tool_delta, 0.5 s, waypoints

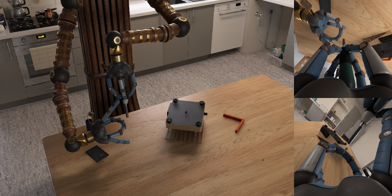R -153 892 1249, 90 -13 42, 43 1 -90, 0, tips 0 -7 162, 137 0 165, 0 8 162, -137 0 164. L -150 742 1275, 9 98 -17, -10 18 98, 23, tips 0 22 178, 15 -4 177, -7 -21 177, -29 7 177. Base. Camera 1832, -2 51 86, 100 4 0

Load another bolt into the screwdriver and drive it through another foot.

R500501502500501499500t500501499i500500500m500496497r500500500 L500500499500500500485t505479487i478505486m499537473r540491472 B500500500
